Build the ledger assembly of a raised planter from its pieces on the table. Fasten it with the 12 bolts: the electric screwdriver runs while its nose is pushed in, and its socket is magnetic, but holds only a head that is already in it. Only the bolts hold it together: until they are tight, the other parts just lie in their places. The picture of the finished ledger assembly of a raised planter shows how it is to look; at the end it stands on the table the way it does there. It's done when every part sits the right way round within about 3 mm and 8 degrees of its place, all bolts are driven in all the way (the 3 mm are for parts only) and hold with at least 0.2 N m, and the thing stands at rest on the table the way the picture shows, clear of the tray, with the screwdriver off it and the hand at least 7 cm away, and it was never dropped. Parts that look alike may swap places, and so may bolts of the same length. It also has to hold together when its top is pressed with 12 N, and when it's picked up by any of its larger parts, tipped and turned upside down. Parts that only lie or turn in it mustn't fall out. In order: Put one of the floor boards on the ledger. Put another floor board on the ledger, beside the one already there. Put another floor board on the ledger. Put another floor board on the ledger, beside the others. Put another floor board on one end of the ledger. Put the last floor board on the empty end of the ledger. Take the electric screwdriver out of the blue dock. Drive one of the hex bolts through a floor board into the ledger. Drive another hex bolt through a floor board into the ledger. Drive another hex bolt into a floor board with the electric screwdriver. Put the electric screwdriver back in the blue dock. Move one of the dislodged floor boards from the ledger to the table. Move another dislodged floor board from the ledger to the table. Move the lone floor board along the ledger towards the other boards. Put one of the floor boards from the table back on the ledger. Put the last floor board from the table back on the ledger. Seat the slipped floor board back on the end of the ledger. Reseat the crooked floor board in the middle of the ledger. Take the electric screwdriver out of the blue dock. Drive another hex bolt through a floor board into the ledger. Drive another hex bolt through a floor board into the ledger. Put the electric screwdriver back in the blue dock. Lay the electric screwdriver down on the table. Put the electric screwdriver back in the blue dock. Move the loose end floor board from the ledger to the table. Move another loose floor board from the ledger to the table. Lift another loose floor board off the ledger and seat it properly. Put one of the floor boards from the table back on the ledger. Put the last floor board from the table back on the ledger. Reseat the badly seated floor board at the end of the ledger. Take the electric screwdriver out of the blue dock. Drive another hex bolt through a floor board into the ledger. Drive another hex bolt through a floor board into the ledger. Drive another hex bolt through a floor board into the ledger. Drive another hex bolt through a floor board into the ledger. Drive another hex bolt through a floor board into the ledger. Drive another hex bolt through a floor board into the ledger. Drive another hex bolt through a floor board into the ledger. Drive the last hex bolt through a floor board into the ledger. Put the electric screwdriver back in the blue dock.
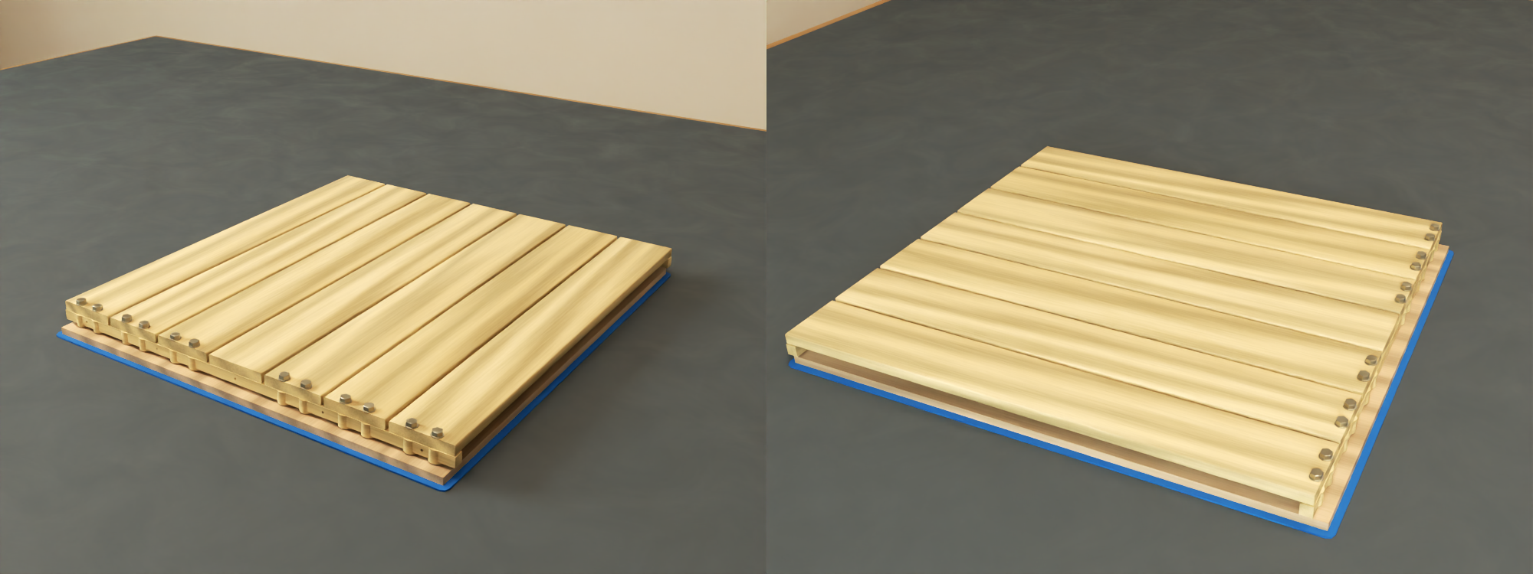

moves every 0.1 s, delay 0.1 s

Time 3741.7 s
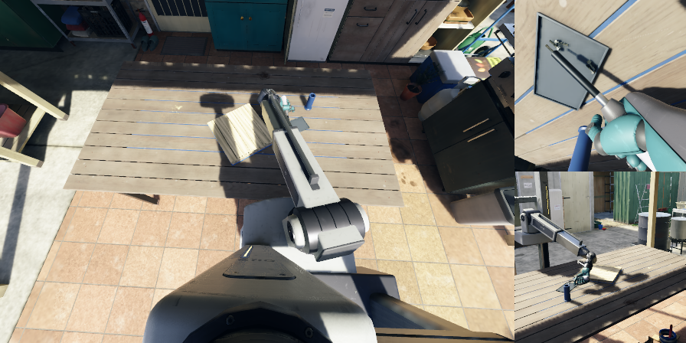C569 R556703432597505523490597521000t535565602i518532574m505529574r492526568l481527569e514664395

R482483486508502505500
R475482483510503505500
R469482479510503506500
R464484475511503506500
R463486473511502506500
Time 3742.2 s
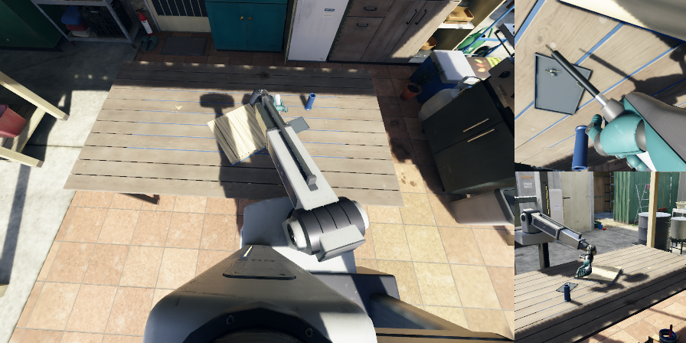C569 R541694421597510520483590539000t535565602i518532574m505529574r492526568l481527569e504655382

R462487472511502506500
R463489471510503506500
R465491471510503506500
R465492469510503506500
R464492466510503506500
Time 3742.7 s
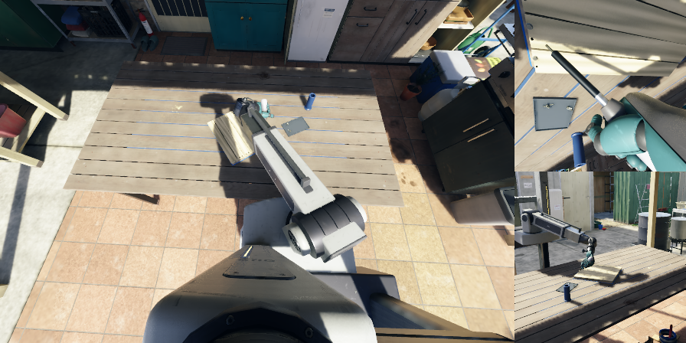C569 R520689405597516519476578557000t535565602i518532574m505529574r492526568l481527569e490649362

R463493466510503506500
R464495466510503506500
R466494464510503506500
R468493463510503506500
R469494463510503506500
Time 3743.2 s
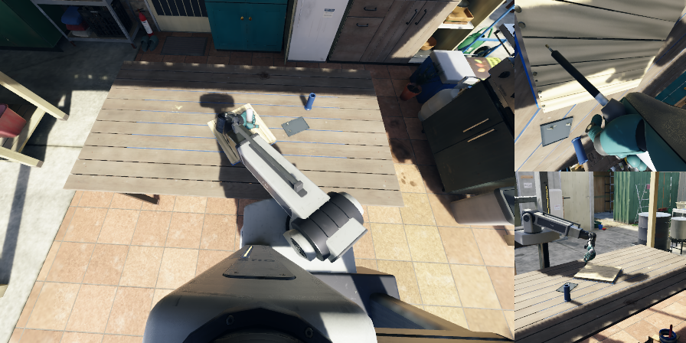C569 R499685383595524518471561574000t535565602i518532574m505529574r492526568l481527569e477646340

R471497463510503506500
R473499463510503506500
R477501464510503506500
R482503468509503505500
R487504473508503505500
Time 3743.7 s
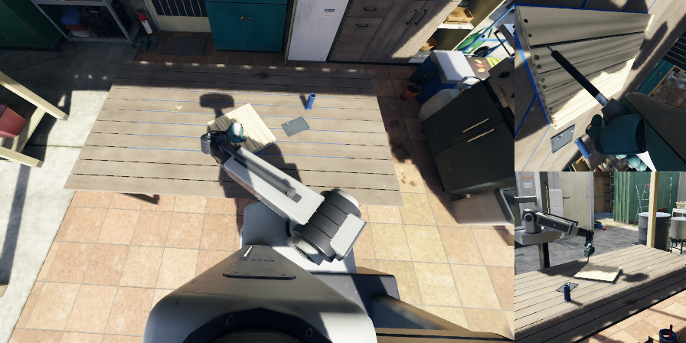C569 R486686364594529519469543585000t535565602i518532574m505529574r492526568l481527569e468647320

R493505481506502504500
R496504488504502503500t499503499
R499502496
hold
R501500501
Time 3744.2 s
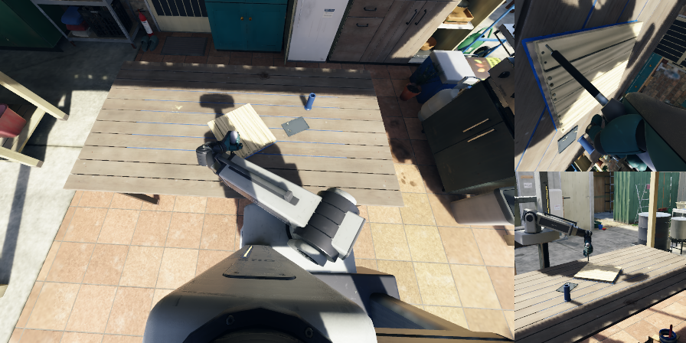C569 R485687360593531519470537588000t535565602i518532574m505529574r492526568l481527569e467649314

hold
Rt499502498
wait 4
Rr499501488
hold
hold
R502500501
R504501501t498502499
